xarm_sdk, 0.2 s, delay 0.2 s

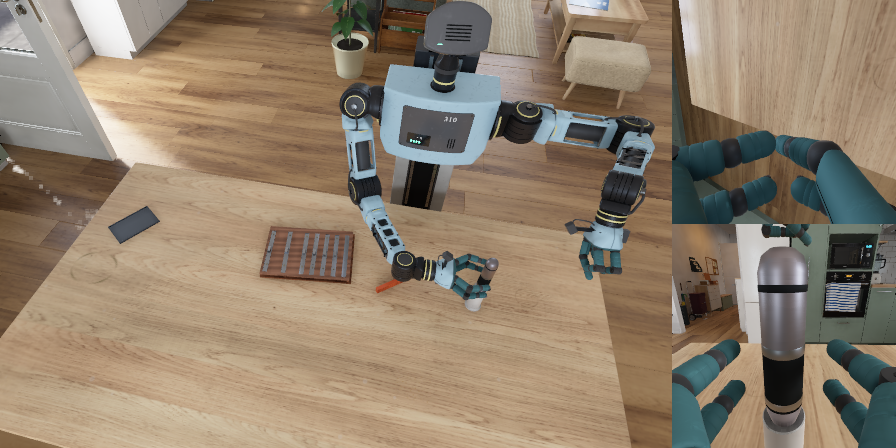R 439 198 145, -3 100 0, 100 3 1, 66, tips 19 -41 131, 19 41 131, -19 41 131, -19 -41 131. L 471 415 286, 47 1 -88, -88 -8 -47, 0, tips 1 0 132, 19 -13 105, -19 -13 106, -19 13 106. Base. Camera 1155 -57 1166, -62 -14 -77, -21 98 -1
right.set_servo_cartesian([439.4, 197.9, 145.4, 132.0, -89.6, 139.8])
right.set_gripper_position(503)
right.move_thumb(19.1, -41.4, 131.5)
right.move_index(18.6, 40.8, 130.9)
right.move_middle(-18.6, 41.0, 131.2)
right.move_ring(-18.6, -41.0, 131.3)
left.set_servo_cartesian([471.1, 415.0, 285.6, -152.1, -1.7, -85.4])
left.set_gripper_position(0)
left.move_thumb(1.0, -0.3, 132.4)
left.move_index(18.6, -12.8, 105.3)
left.move_middle(-18.6, -12.6, 105.8)
left.move_ring(-18.6, 12.7, 105.8)
base.move(0.0, 0.0, 0.0)

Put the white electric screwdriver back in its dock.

right.set_servo_cartesian([441.0, 134.7, 150.7, 133.0, -89.6, 138.8])
right.set_gripper_position(607)
right.move_thumb(19.1, -48.4, 131.5)
right.move_index(18.6, 47.8, 130.9)
right.move_middle(-18.6, 48.0, 131.2)
right.move_ring(-18.6, -48.0, 131.3)
left.set_servo_cartesian([471.1, 414.9, 285.6, -152.1, -1.6, -85.4])
left.move_thumb(0.9, -0.3, 132.3)
left.move_index(18.6, -12.9, 105.2)
left.move_middle(-18.6, -12.7, 105.8)
left.move_ring(-18.6, 12.9, 105.9)
base.move(0.1, 0.0, 0.0)
